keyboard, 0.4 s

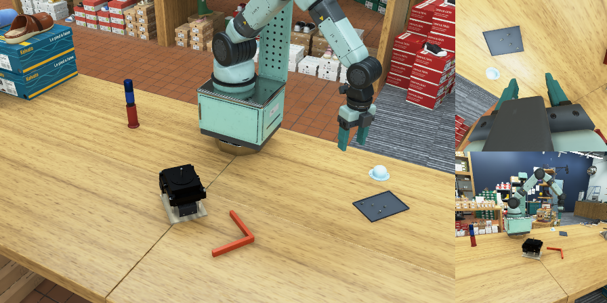R 362 745 1127, 0 100 0, -89 0 -45, 58. Camera 973, 0 57 82, 100 0 0

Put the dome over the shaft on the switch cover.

> d67 f14 w55 q8
